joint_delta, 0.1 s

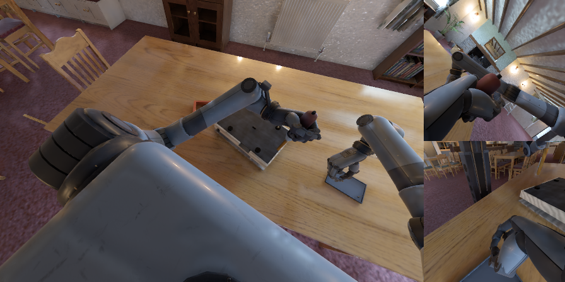R joints 52 39 -56 56 89 -109 -84, 508 -310 56, -37 -47 -80, -54 81 -22, 0, tips 17 38 107, 24 50 109, 6 44 68, -13 42 60. L joints 17 22 -23 115 110 -67 30, 389 -78 308, -77 -64 2, -64 77 -1, 0, tips 38 -58 105, 24 -37 71, 6 -36 70, -12 -32 65. Torso joints 673. Base. Head 35 62. Camera 103 37 648, 38 27 -88, 57 -82 0

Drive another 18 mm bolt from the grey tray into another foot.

R498482522469527490650500t502503499i500496498m500500500r500500500 L501502500502498500500500t500497499i501491485m501492488r500490490 B500500500 E500500
